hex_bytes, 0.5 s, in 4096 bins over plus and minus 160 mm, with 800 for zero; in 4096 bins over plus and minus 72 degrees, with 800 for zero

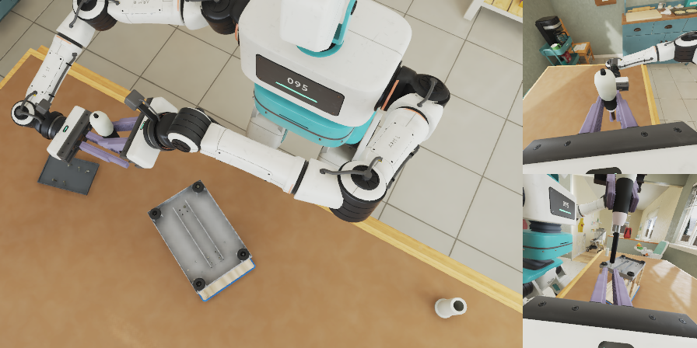R -319 1011 402, 91 10 -40, -41 0 -91, 12. L -311 866 398, -74 62 25, 32 0 95, 29. Base. Camera 1220, 0 94 34, 100 0 0

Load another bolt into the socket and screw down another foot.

47285B5DBA154F671AE286A255B5B1A687F861AFFF800800800
